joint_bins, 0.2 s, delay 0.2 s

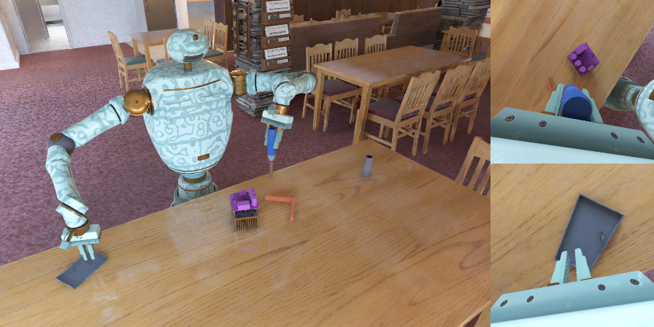R joints 33 76 -44 82 103 -83 48, 399 -556 51, 0 0 -100, -37 -93 0, 13. L joints 103 51 -82 113 129 -96 22, 467 158 322, 12 -32 -94, -94 -35 0, 32. Torso joints 321. Base. Camera 1409 -492 930, -74 42 -52, 50 86 -2

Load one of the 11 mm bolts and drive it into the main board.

127 129 128 129 127 129 129 30 128 128 128 128 128 128 128 0 128 128 128 128
